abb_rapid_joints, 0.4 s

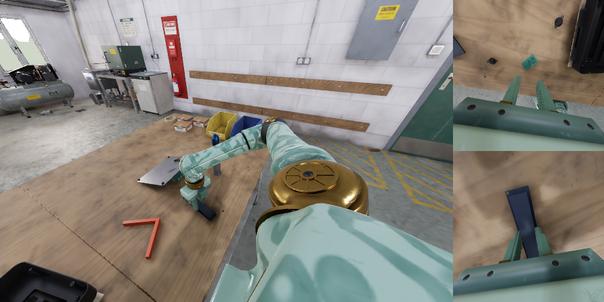R joints 76 73 -91 111 98 -84 -102, 414 -376 23, -1 0 -100, -22 -97 0, 28. L joints 78 73 -59 118 134 -124 -94, 423 353 202, -1 -4 -100, 0 -100 4, 33. Torso joints 267. Base. Head -63 35. Camera 136 -79 560, 37 -73 -57, -89 -45 0
T_ROB_R: MoveAbsJ [76.2,73.1,-91.0,111.4,98.1,-83.7,-101.9], vmax, fine, tool0;
T_ROB_R: g_MoveTo 27.7;
T_ROB_L: MoveAbsJ [77.6,73.1,-58.8,117.8,133.9,-124.0,-93.6], vmax, fine, tool0;
T_ROB_L: g_MoveTo 33.0;
Set_torso [267.4];
Set_base [0.0,0.0,0.0];
Set_head [-63.1,34.6];

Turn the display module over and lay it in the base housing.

T_ROB_R: MoveAbsJ [82.5,75.1,-87.2,114.9,110.8,-91.7,-92.5], vmax, fine, tool0;
T_ROB_R: g_MoveTo 0.4;
T_ROB_L: MoveAbsJ [72.8,73.5,-53.2,117.0,137.5,-109.6,-102.3], vmax, fine, tool0;
T_ROB_L: g_MoveTo 53.5;
Set_base [0.0,-0.2,0.0];
